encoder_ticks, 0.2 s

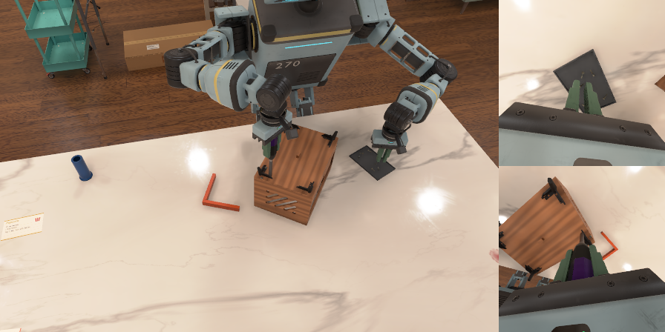R joints 134 39 -94 89 -77 97 16, 548 -225 289, 0 1 -100, 56 -83 -1, 29. L joints 85 46 -69 110 69 -94 -139, 468 220 56, 1 0 -100, -31 -95 0, 10. Torso joints 402. Base. Camera 1256 -431 1082, -63 13 -76, 20 98 -1
3572,2495,982,3056,1174,3153,2226,29,3020,2567,1264,3297,2829,975,466,10,402,0,0,2048

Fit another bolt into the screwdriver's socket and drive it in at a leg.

3567,2497,981,3059,1171,3147,2226,0,3020,2567,1264,3296,2829,975,466,10,401,0,0,2048
